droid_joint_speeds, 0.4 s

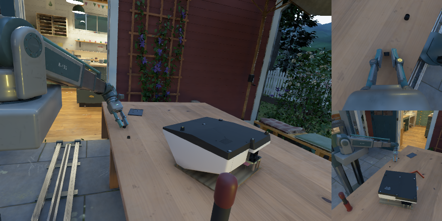R joints -64 72 111 114 -38 -99 -53, 416 444 784, 37 -62 -70, -86 -51 0, 23. Torso joints 668. Base. Camera 261 -583 1163, 35 90 -26, 94 -33 10

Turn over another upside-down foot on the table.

[-0.05, -0.06, 0.019, 0.019, -0.20, -0.15, 0.04, 0.76, 0.000, 0.000, 0.000, 0.000]
